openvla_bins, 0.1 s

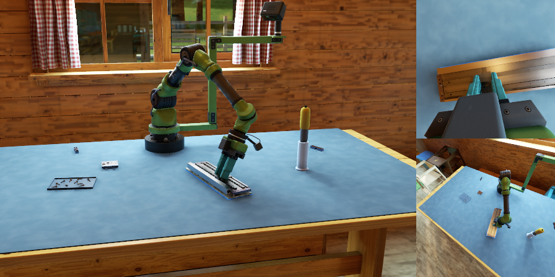R 47 119 1515, -38 92 4, -48 -24 84, 26. Camera 570, 0 -96 -28

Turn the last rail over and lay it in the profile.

129 128 127 128 128 128 0
